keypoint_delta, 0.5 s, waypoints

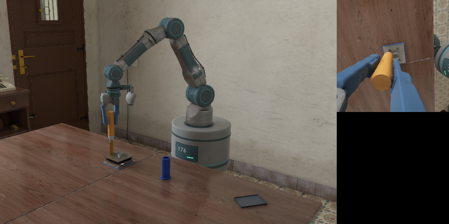R -262 533 1725, -1 100 1, 92 1 40, 32. Base. Camera 1505, 0 27 96, 100 -1 0

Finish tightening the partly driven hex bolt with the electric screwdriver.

R500505500530501513471501487
